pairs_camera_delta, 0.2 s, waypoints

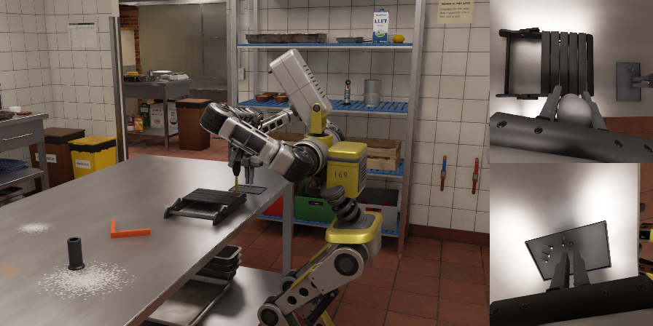R 20 82 2218, 0 97 23, 91 10 -40, 8. L -41 0 1952, -35 82 45, 55 -20 81, 34. Base. Camera 653, -1 -97 -24

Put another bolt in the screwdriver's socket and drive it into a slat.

R: position x=+0 y=+11 z=+3 rotation rx=+0.0 ry=-1.0 rz=-0.2 grip=+1 | L: position x=+1 y=+3 z=+0 rotation rx=+0.1 ry=+0.1 rz=-0.1 grip=-10 | base forward=+0 left=+0 turn_left=+0.0
